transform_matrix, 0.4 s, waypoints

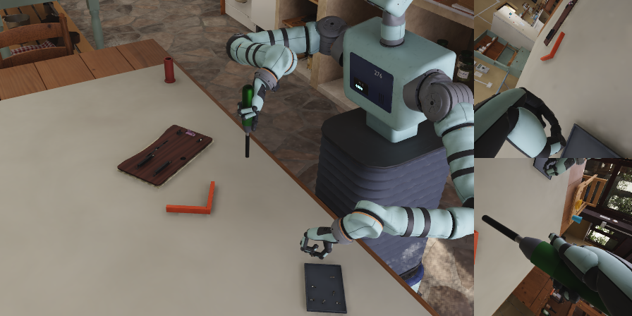R 558 -45 306, 79 -37 -49, 32 93 -18, 0, tips 57 80 66, 17 30 72, 4 21 57. L 510 292 47, 20 0 -98, -59 80 -12, 0, tips 15 -32 90, 16 -43 92, 6 -36 60. Base. Camera 1101 961 1003, -39 -70 -59, -88 48 0
right matrix: -0.515 0.321 0.794 0.558 0.017 0.931 -0.365 -0.045 -0.857 -0.175 -0.485 0.306; gripper: 0.000; thumb: 0.057 0.080 0.066; index: 0.017 0.030 0.072; middle: 0.004 0.021 0.057
left matrix: -0.779 -0.594 0.198 0.510 -0.606 0.795 0.001 0.292 -0.158 -0.119 -0.980 0.047; gripper: 0.000; thumb: 0.015 -0.032 0.090; index: 0.016 -0.043 0.092; middle: 0.006 -0.036 0.060
base: 0.000 0.000 0.000

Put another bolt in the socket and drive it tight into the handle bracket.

right matrix: -0.518 0.321 0.793 0.556 0.019 0.931 -0.365 -0.036 -0.855 -0.174 -0.489 0.307; thumb: 0.054 0.080 0.068; index: 0.018 0.028 0.065; middle: 0.005 0.025 0.050
left matrix: -0.774 -0.543 0.327 0.509 -0.566 0.824 0.029 0.268 -0.285 -0.163 -0.945 0.063; thumb: 0.015 -0.033 0.090; index: 0.016 -0.042 0.090
